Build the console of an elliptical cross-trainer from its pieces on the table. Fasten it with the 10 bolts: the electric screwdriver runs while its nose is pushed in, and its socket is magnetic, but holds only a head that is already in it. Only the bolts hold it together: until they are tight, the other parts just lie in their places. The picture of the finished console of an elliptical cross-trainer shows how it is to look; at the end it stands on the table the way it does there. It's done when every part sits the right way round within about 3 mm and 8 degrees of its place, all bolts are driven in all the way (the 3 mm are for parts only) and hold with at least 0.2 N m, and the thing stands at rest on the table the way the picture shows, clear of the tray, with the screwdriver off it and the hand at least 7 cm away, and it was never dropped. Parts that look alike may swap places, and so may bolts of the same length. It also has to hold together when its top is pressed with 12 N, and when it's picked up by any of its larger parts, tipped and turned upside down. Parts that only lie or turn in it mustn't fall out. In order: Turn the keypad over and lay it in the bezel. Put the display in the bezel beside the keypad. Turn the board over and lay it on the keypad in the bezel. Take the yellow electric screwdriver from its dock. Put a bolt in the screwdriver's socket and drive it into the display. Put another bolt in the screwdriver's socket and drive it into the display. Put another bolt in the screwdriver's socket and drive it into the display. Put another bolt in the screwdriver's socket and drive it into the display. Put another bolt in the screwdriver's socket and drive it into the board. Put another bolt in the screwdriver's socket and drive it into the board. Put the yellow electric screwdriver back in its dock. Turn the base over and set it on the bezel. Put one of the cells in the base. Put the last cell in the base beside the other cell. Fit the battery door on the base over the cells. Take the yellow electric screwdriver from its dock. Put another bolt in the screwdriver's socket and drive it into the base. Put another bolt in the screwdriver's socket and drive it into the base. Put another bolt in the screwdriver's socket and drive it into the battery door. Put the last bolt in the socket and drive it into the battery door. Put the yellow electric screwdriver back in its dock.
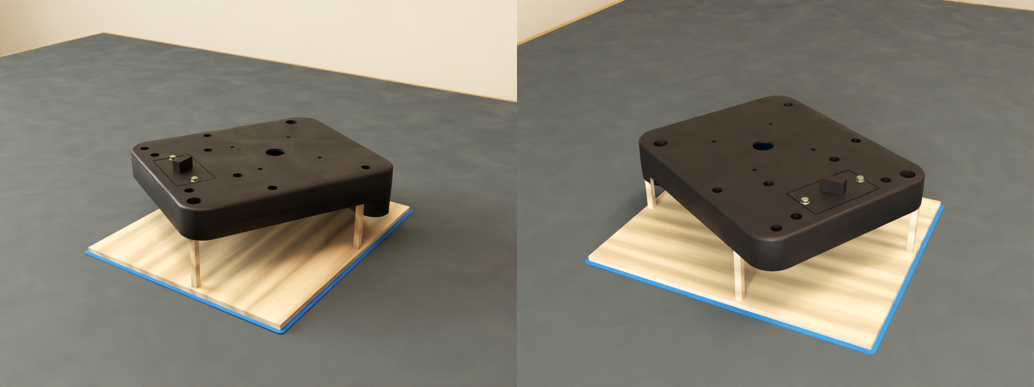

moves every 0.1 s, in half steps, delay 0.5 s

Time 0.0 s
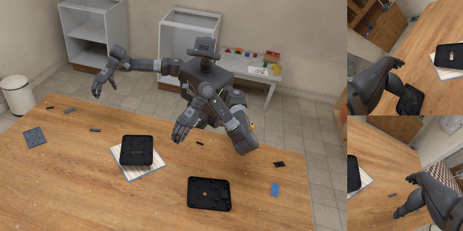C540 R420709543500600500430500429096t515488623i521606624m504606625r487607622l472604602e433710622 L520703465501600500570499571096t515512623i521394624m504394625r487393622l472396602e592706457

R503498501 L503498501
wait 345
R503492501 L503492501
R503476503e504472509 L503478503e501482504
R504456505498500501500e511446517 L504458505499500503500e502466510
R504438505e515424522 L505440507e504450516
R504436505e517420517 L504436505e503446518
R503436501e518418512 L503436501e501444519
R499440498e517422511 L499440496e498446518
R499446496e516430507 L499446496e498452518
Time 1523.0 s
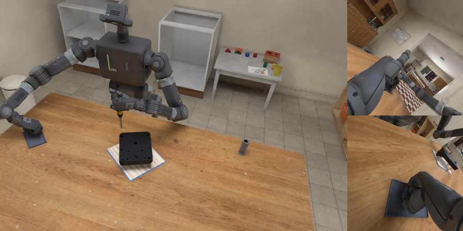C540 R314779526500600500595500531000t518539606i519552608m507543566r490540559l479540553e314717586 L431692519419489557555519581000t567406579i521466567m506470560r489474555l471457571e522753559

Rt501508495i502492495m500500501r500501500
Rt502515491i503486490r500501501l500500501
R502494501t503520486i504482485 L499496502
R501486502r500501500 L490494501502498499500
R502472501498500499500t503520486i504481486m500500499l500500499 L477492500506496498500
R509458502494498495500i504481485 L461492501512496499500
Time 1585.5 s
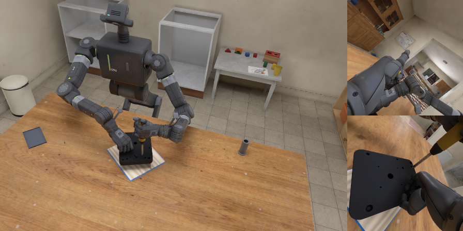C540 R449760487500600500586500449004t518533607i518561608m506543574r490540566l478539559e367716546 L462703483417488555552518583000t566405579i521466567m506470560r489474555l471457571e529743549

hold
hold
hold
hold
hold
hold
Ri500500499
hold
hold
Rt499500500i500500501
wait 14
Ri499500500
hold
hold
hold
hold
L495500506
L492504507
L492504507
hold
Ri499501500
hold
hold
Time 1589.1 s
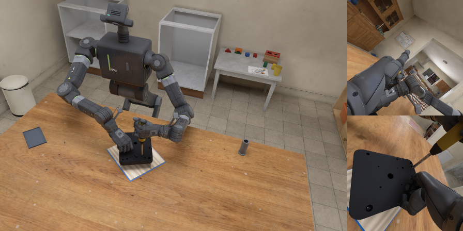C540 R449761487500600500586500449004t517533607i518560608m506543574r490540566l478539559e367716546 L461704484417488555552518583000t566405579i521466567m506470560r489474555l471457571e528744549

hold
hold
hold
hold
Ri499500501
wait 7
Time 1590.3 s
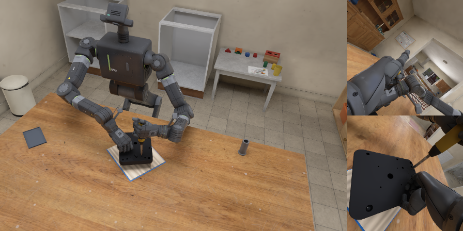C540 R449761487500600500586500449004t517533607i518560608m506543574r490540566l478539559e367716546 L461704484417488555552518583000t566405579i521466567m506470560r489474555l471457571e528744549

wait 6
Ri500499500
hold
hold
hold
hold
hold
Ri500500499
L499500504
L499502504
Ri500500501 L499504504
L497504503
L497504503
L497504503
Ri500501500 L499502502
hold
hold
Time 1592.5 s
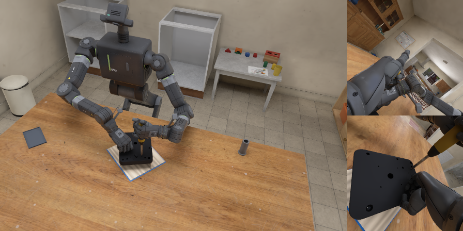C540 R449761487500600500586500449004t517533607i518560608m506543574r490540566l478539559e367716546 L461706484417488555552518583000t566405579i521466567m506470560r489474555l471457571e528744550

hold
R499498502
hold
Ri499500501
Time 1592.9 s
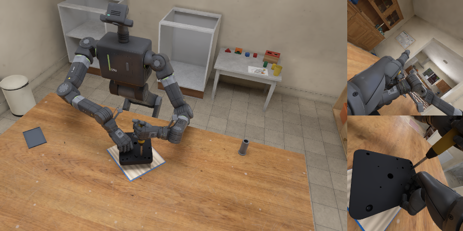C540 R449760487500600500586500449004t517533607i518560608m506543574r490540566l478539559e367716546 L461707484417488555552518583000t566405579i521466567m506470560r489474555l471457571e528745550

hold
hold
hold
hold
hold
hold
Ri499501500
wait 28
Ri499500501
hold
hold
hold
hold
hold
hold
hold
hold
hold
hold
hold
hold
Ri500501500
hold
hold
hold
L499500502
L499504502
L499508502
L499510502
L499510502
Ri499500501 Li500499495
hold
